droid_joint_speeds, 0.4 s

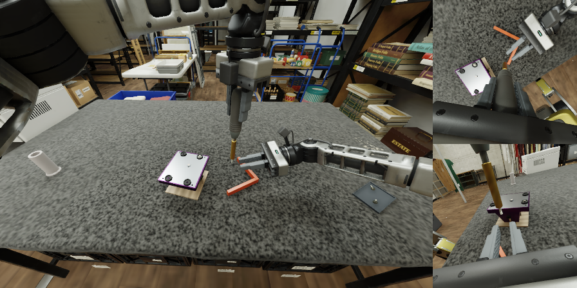R joints 68 53 -92 88 -14 52 -106, 451 -100 113, -2 97 -23, 100 2 0, 19. L joints 115 -2 -93 64 -66 97 13, 448 -63 298, 0 0 -100, -81 -58 0, 32. Torso joints 344. Base. Camera 125 -3 468, 77 -2 -64, -3 -100 0

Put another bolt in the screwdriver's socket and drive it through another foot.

[0.44, -0.59, -0.28, -0.19, -0.39, 0.02, 0.38, 0.91, 0.03, 0.71, -0.03, 0.80, 0.01, -0.06, 0.07, 1.00, 0.003, 0.000, 0.000, 0.000]
